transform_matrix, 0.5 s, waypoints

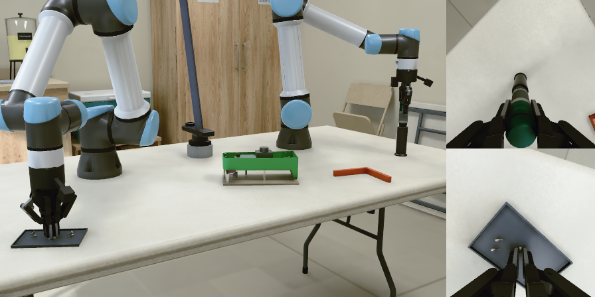R 564 -690 28, 0 0 -100, 26 -97 0, 6. L 409 671 186, 0 0 -100, 77 -64 0, 33. Camera 1699 -909 452, -84 50 -21, 51 86 0
right matrix: 0.967 0.257 -0.003 0.564 0.257 -0.967 -0.004 -0.690 -0.004 0.003 -1.000 0.028; gripper: 0.006
left matrix: 0.642 0.767 -0.002 0.409 0.767 -0.642 0.004 0.671 0.002 -0.004 -1.000 0.186; gripper: 0.033

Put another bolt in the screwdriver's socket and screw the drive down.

right matrix: 0.967 0.257 -0.001 0.564 0.257 -0.966 -0.005 -0.690 -0.002 0.004 -1.000 0.028; gripper: 0.001
left matrix: 0.642 0.767 -0.002 0.408 0.767 -0.642 0.004 0.671 0.001 -0.004 -1.000 0.197; gripper: 0.023
